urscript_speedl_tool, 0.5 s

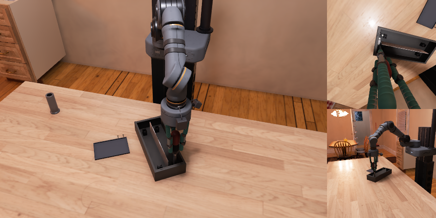R 38 743 676, 0 100 -1, -96 1 27, 32. Base. Camera 886, 0 64 77, 100 1 0

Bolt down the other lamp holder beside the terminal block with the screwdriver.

speedl(in_tool([0.000, 0.000, 0.014, 0.00, 0.00, 0.00]), a=5)
rq_move(255)
set_base([0.000, 0.000, 0.000])
